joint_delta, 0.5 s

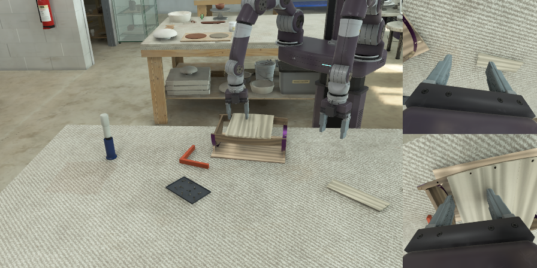R joints -1 43 36 81 9 22 -41, 450 -169 125, -4 6 -100, -55 83 7, 68. L joints 12 36 24 104 0 16 -11, 411 266 182, 0 0 -100, -1 100 0, 72. Torso joints 815. Base. Camera 1594 849 841, -59 -66 -46, -73 69 -4

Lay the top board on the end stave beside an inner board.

R494449500543429487572500 L540582486409494523741500 B500500500
